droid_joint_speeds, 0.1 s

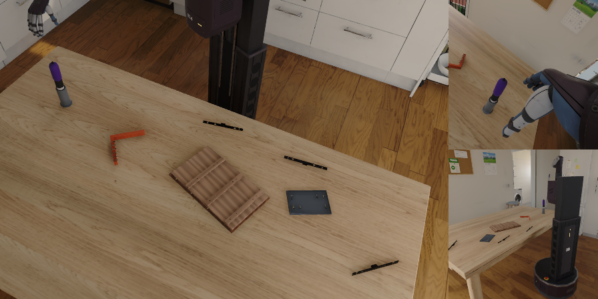R joints 112 64 -123 73 -37 48 136, 560 -332 285, 4 25 -97, 83 53 17, 81, tips 13 -11 103, 18 89 104, 3 90 106, -11 90 102, -24 88 86. Torso joints 682. Base. Camera 906 1034 1208, -43 -45 -79, -77 64 6

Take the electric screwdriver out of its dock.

[-0.53, 0.00, 0.21, -0.30, 0.73, -0.01, 0.15, 0.00, 0.000, 0.000, 0.000, 0.000, 0.000, 0.000, 0.000, 0.000, 0.000, 0.000, 0.000, 0.000, 0.000, 0.000, 0.000, 0.000, 0.000, 0.000, 0.00]
